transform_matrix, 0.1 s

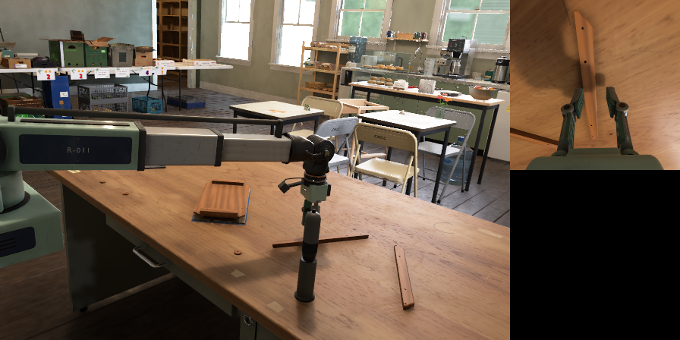R 790 -285 54, 0 0 -100, 46 89 0, 38. Base. Camera -144 -962 578, 68 67 -31, 71 -70 6
matrix: -0.890 0.456 0.000 0.790 0.456 0.890 0.002 -0.285 0.001 0.002 -1.000 0.054; gripper: 0.038
base: 0.000 0.000 0.000

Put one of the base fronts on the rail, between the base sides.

matrix: -0.892 0.452 -0.001 0.787 0.452 0.892 -0.004 -0.297 -0.001 -0.004 -1.000 0.045
